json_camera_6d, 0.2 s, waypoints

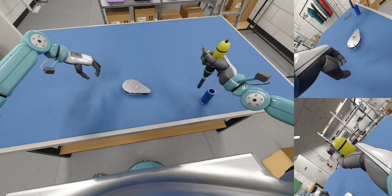R 177 -148 417, -96 -29 5, 27 -82 50, 0, tips 36 65 102, 20 36 70, 5 36 68. L -270 -111 578, 1 53 85, -88 41 -25, 30, tips 15 -25 125, 21 -69 125, 4 -70 125. Base. Head -8 58. Camera 1295, 0 -53 -85
{"right": {"position": [0.177, -0.148, 0.417], "rotation": [0.105, -0.496, -0.862, 0.272, -0.819, 0.504], "gripper": 0.000, "thumb": [0.036, 0.065, 0.102], "index": [0.020, 0.036, 0.070], "middle": [0.005, 0.036, 0.068]}, "left": {"position": [-0.270, -0.111, 0.578], "rotation": [0.478, 0.744, -0.466, -0.878, 0.410, -0.245], "gripper": 0.030, "thumb": [0.015, -0.025, 0.125], "index": [0.021, -0.069, 0.125], "middle": [0.004, -0.070, 0.125]}, "base": [0.000, 0.000, 0.000], "head": [-0.141, 1.013]}

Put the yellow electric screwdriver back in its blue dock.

{"right": {"position": [0.197, -0.150, 0.409], "rotation": [0.104, -0.493, -0.864, 0.307, -0.810, 0.499], "gripper": 0.000, "thumb": [0.034, 0.071, 0.099], "index": [0.022, 0.046, 0.054], "middle": [0.006, 0.046, 0.057]}, "left": {"position": [-0.270, -0.111, 0.578], "rotation": [0.478, 0.744, -0.466, -0.878, 0.410, -0.246], "gripper": 0.030, "thumb": [0.015, -0.024, 0.125], "index": [0.021, -0.069, 0.125], "middle": [0.004, -0.070, 0.125]}, "base": [0.000, 0.000, 0.000], "head": [-0.140, 1.013]}
